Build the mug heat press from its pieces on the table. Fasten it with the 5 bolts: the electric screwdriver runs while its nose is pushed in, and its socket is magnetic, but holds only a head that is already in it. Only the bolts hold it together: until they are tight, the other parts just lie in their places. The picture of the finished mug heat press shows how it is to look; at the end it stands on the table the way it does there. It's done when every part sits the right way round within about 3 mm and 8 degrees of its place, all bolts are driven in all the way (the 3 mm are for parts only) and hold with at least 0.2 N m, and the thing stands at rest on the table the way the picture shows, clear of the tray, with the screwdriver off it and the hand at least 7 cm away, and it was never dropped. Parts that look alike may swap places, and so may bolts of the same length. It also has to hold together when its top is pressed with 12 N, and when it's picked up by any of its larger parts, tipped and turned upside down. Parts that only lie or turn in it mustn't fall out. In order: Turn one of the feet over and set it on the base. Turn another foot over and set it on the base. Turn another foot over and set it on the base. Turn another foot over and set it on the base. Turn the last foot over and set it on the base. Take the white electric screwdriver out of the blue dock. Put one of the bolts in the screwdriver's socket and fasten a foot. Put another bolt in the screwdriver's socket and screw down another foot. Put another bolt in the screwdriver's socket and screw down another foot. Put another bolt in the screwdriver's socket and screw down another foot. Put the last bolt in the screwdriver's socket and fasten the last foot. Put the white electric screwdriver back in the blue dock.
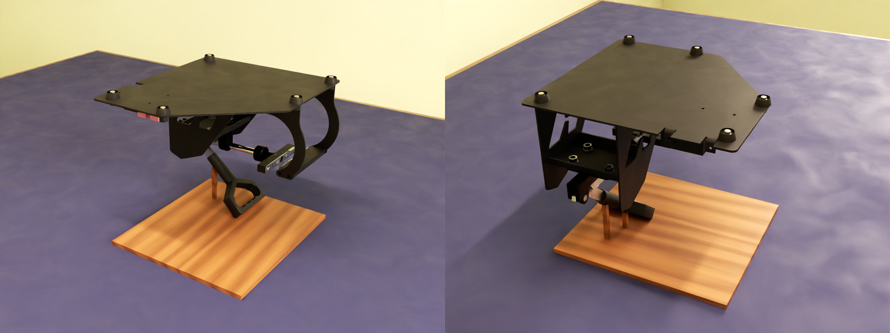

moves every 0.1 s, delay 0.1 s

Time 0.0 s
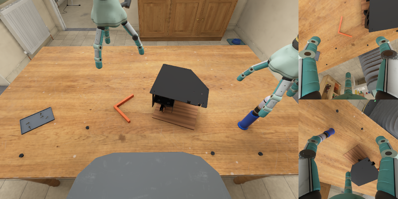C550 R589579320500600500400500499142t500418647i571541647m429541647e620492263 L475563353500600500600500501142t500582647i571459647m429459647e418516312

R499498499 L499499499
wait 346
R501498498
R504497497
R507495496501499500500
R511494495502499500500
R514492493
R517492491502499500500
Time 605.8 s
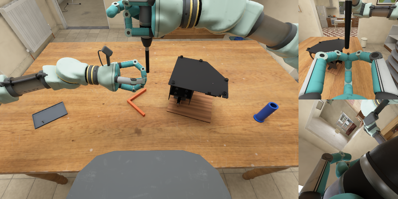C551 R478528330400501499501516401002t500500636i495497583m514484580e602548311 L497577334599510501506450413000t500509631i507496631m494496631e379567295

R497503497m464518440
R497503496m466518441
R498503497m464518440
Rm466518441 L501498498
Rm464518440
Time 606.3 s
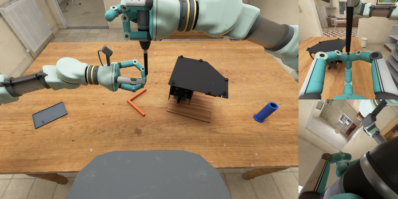C551 R477530330400501499501516401002t500500636i495497583m514484580e601548312 L497577334599510501506450413000t500509631i507496631m494496631e379567295

Rm466518441
R500498498m464518440
Rm466518441
Rm464518440
Rm466518441
Rm464518440
Rm466518441
Rm464518440
Rm466518441
Rm464518440
Rm466518441
Rm464518440
Rm466518441
Rm464518440
Rm466518441
Rm464518440
Rm466518441
Rm464518440
Rm466518441
Rm464518440
Rm466518441
Rm464518440
Rm466518441
Rm464518440
Rm466518441
Rm464518440
Rm466518441
Rm464518440
R500498498m466518441
Rm464518440
R499498497m466518441
Rm464518440
Rm466518441
Rm464518440
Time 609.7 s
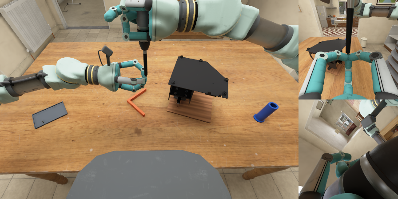C551 R477530329400501499501516401002t500500636i495497583m514484580e601548312 L498577334599510501506450413000t500509631i507496631m494496631e379567296

Rm466518441
Rm464518440
Rm466518441
Rm464518440
Rm466518441
Rm464518440
Rm466518441
Rm464518440
Rm466518441
Rm464518440
Rm466518441
Rm464518440
Rm466518441
Rm464518440
Rm466518441
Rm464518440
Rm466518441
Rm464518440
Rm466518441
Rm464518440
Rm466518441
Rm464518440
Rm466518441
Rm464518440
Rm466518441
Rm464518440
R501499498m466518441
R501500498m464518440
Rm466518441
R500500499m464518440
R500500499m466518441
R500501499m464518440
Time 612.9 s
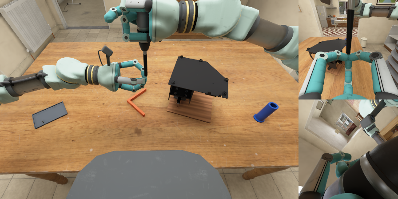C551 R477530329400501499501516401002t500500636i495497583m514484580e601548312 L498577334599510501506450413000t500509631i507496631m494496631e379567296

R499502498m466518441 Lt500498500
R499502498m464518440
R498502497m466518441 Lt500498499
R498502497m464518440 Li497502498m503502499
Rm466518441
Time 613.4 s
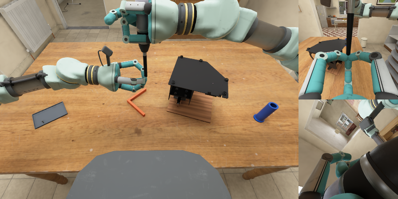C551 R476532329400501500501516401002t500500636i495497583m514484580e601549312 L498577334599510501506450413000t500508631i507495631m493496631e379567295

R499501498m464518440 Lt500498499m504502498
R499501498m466518441 Li496503497m505503497
R499502498m464518440 Lt500497498i495504497
Rm466518441 Lt500496498i495504496m506504496
R499502498m464518440
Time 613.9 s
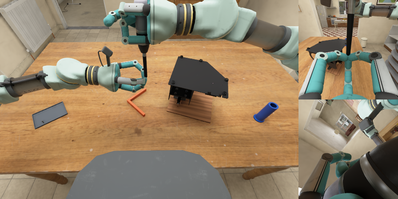C551 R476532329400502500501516401002t500500636i495497583m514484580e601548312 L497577334599510501506450413000t500508631i506495632m493496631e379567295

R499502498m466518441
R499503498m464518440
Rm466518441 Lm507504495
Rm464518440 Lt500497497
Rm466518441
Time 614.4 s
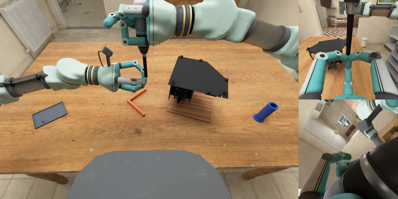C551 R476533329400503500501517401002t500500636i495497583m514484580e601548312 L497577334599510501506450413000t500507632i506495632m493496632e379567295

Rm464518440
Rm466518441
R501499498m464518440
R502496499m466518441
R502493499m464518440
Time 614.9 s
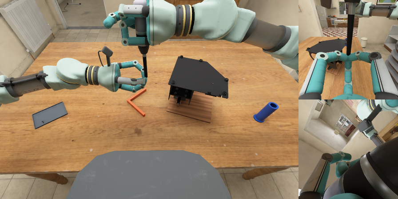C551 R476533329400503500501516401002t500500636i495497583m514484580e601547312 L498577334599510501506450413000t500507632i506495632m493495632e379567295

R503491499m466518441
R502490498m464518440 L500498499m507504496
R502487498m466518441 Lt500496497i494504495m507504496
R501486498m464518440 Lt500497498i496503497m505503497
R500486499m465518441 Lt500498499i497503498m504502498
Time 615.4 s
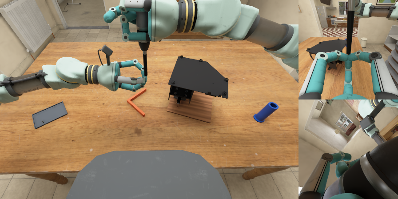C551 R476530329400501500501516401002t500500636i496497583m514484580e601547312 L498576334600510501506450413000t500508631i506496632m494497631e379566296

R500490499
Lt500497498i496503497
R500498498 Lt500496497i495503496m505503496
Lm506503496
Lt500495497i494504495
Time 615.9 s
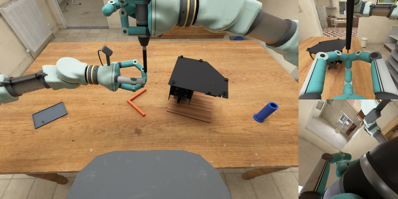C551 R476527330400501499501516401002t500500636i496497583m514484580e601546312 L497577334599510501506450413000t500508632i506496632m494497631e379567296

Lm507504496
hold
hold
hold
hold
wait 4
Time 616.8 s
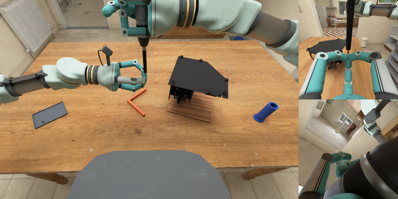C551 R476527329400501499501516401002t500500636i496497583m514484580e601546312 L497577334599510501506450413000t500508632i506496632m494497632e379567296

hold
hold
hold
hold
hold
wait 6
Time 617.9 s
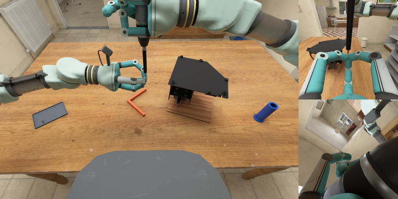C551 R476527329400501499501516401002t500500636i496497583m514484580e601546312 L497577334599510501506450413000t500508632i506496632m494497632e379567296

hold
hold
hold
hold
hold
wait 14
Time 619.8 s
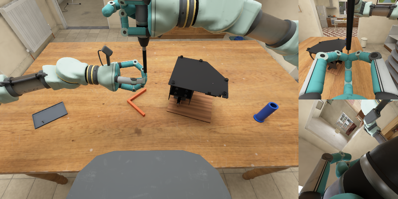C551 R476527329400501499501516401002t500500636i496497583m514484580e601546312 L497577334599510501506450413000t500508632i506496632m494497632e379567296

hold
hold
hold
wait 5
R501498498 L499498499t500498498i497502497m503502497
R502496499 L497498499t500502500i502500500m498499500
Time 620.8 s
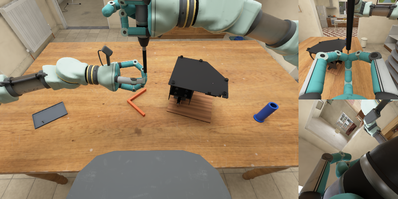C551 R476527329400501499501516401002t500500636i496497583m514484580e601546312 L497577334599510501506450413000t500508632i506496632m494497632e379567296

R505495501 L492497499t500506501i506497501m493496501
R508495504 L488498499499500500500t500506501
R514500508500501499500 L487500500495499501500
R521506513 L491503501488499502500
R529512519500502499500 L504505503475497505500
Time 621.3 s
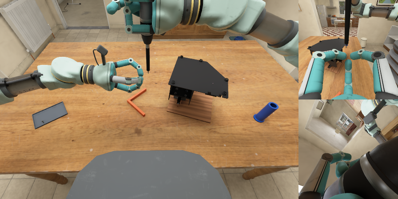C551 R479527331400501500500516401002t500500636i496497583m514484580e602547311 L494577334599511501506448415012t500514633i512493633m488493633e378566294

R535517525500503499500 L518507503463495507500
R540522529500504500500 L527508502455492509500
R543525531500504500500 L530508502452490510500e525460528
R541529529500504500500 L529508502452489510500
R536530526500503499500 L528508502452488510500
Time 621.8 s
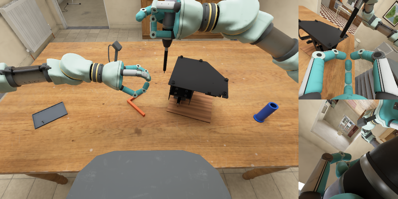C551 R494536343400501505496516401002t500500636i496497582m514484580e608559306 L501581335598521501519413455012t500514633i512493633m487493633e382557300

R528530520500503499500 L527511502455487509500
R520527514 L527513501460487508500
R512522507 L524513500472491506500
R505516503 L520511500484494504500
R501509500
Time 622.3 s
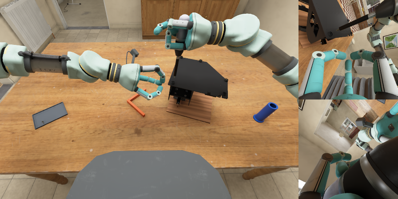C551 R504548350400501508493516402002t500500636i496497582m514484580e612569301 L512586336594533500533406511012t500514633i512493633m487493633e394544309

R499504498 L505502499
R498501498 L501500498500500500500
L500499498
hold
hold
